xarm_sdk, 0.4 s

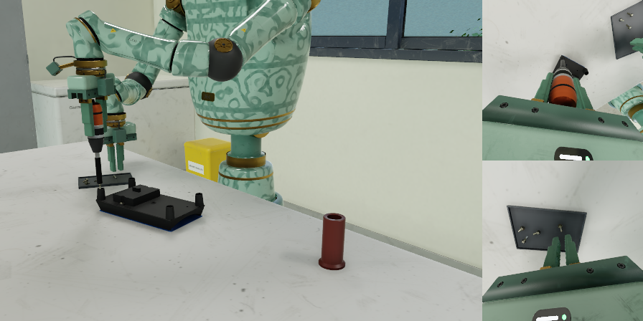R 387 -117 42, 0 -1 -100, -100 7 0, 11. L 527 79 196, 0 0 -100, -87 -50 0, 36. Base. Camera 968 1070 395, -64 -72 -25, -75 66 0
right.set_servo_cartesian([387.2, -116.7, 42.2, 179.8, -0.4, -94.1])
right.set_gripper_position(84)
left.set_servo_cartesian([527.0, 79.2, 196.3, 179.8, 0.1, -59.9])
left.set_gripper_position(280)
base.move(0.0, 0.0, 0.0)

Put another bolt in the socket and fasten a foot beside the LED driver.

right.set_servo_cartesian([387.0, -116.7, 42.3, 179.9, -0.4, -94.1])
left.set_servo_cartesian([525.9, 81.2, 187.8, 179.9, -0.4, -59.9])
left.set_gripper_position(206)
